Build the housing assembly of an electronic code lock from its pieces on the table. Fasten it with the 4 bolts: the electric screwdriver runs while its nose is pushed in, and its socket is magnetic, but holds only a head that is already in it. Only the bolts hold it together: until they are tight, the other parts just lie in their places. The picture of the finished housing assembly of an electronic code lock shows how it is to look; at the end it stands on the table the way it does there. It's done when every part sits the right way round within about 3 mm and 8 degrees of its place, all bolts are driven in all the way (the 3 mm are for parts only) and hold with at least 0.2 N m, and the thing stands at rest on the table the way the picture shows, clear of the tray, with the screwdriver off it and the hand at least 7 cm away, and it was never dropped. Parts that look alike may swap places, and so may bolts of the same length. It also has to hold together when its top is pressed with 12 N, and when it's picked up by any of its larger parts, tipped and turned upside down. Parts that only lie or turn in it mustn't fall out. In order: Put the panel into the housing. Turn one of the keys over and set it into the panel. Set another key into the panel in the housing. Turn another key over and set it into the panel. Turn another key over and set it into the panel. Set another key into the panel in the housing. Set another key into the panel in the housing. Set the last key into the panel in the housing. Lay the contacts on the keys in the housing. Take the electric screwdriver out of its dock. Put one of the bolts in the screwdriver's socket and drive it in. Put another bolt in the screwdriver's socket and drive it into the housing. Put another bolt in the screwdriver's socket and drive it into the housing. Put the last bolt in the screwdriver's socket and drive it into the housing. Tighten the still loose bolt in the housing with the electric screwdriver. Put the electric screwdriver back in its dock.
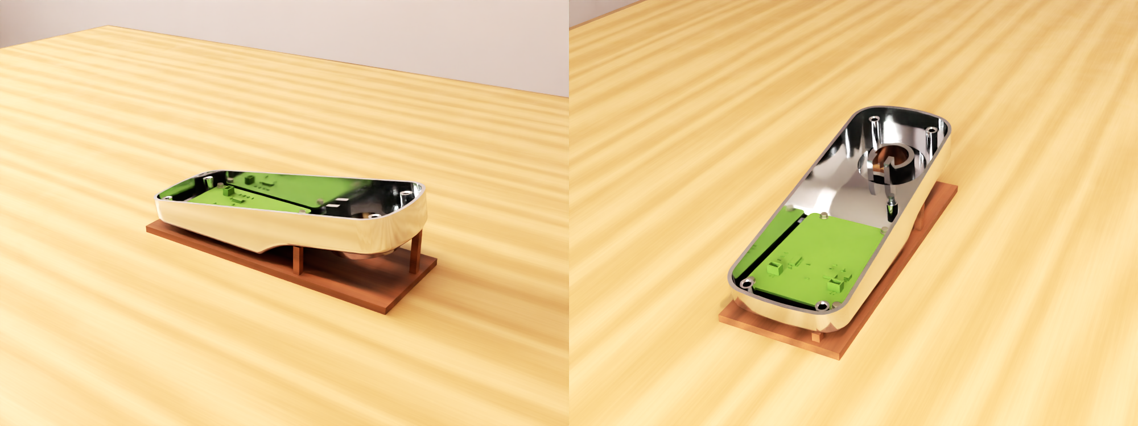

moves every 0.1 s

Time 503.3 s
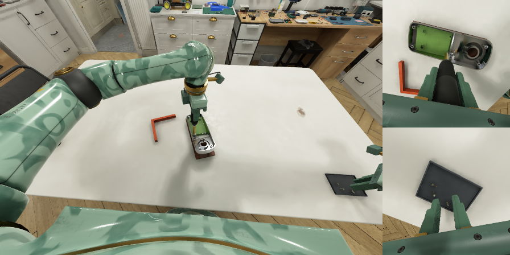C555 R651627278499600497581502559022e638527222 L503597332501600501521501402031e433548311

L501499500
hold
L500498501
hold
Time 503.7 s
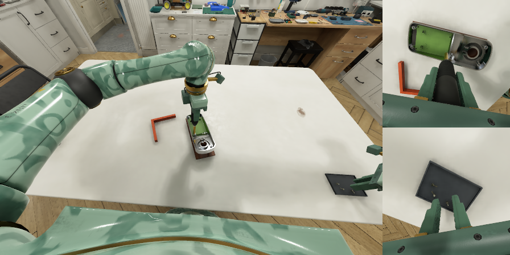C555 R651627278499600497581502559022e638527222 L503597332501600501521500402031e433548311

L499499501
L498499500
hold
L500499499
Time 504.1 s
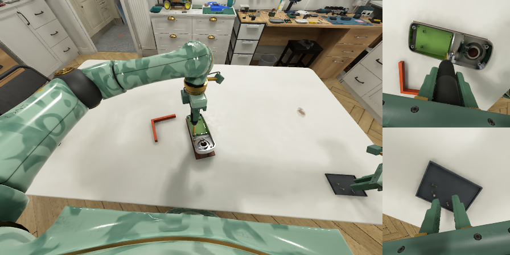C555 R651627278499600497581502559022e638527222 L503597332501600501521501402031e433548311

L500499499
hold
L499499499
hold
hold
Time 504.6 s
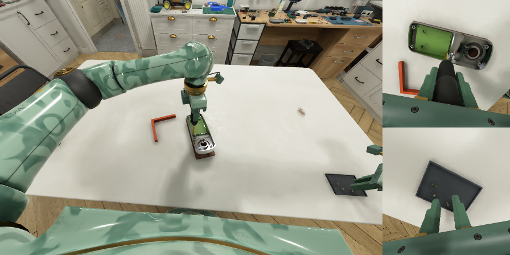C555 R651627278499600497581502559022e638527222 L502597332501600501521501402031e433548311

hold
L500499500
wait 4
L500499499
L500500500
hold
L500500499
